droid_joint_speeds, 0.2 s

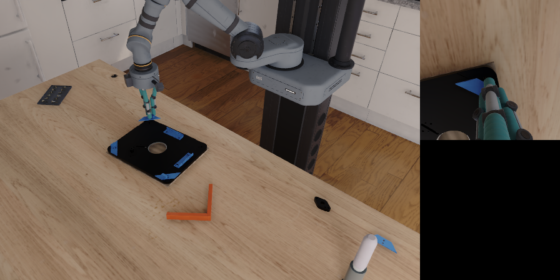R joints 19 31 42 111 -10 31 -4, 427 -326 820, -2 0 -100, -79 -61 2, 10. Torso joints 743. Base. Camera 1124 630 1651, -56 -52 -64, -68 74 0

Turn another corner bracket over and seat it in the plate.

[-0.06, 0.04, 0.08, -0.03, -0.16, -0.07, 0.24, 0.94, 0.000, 0.000, 0.000, 0.00]
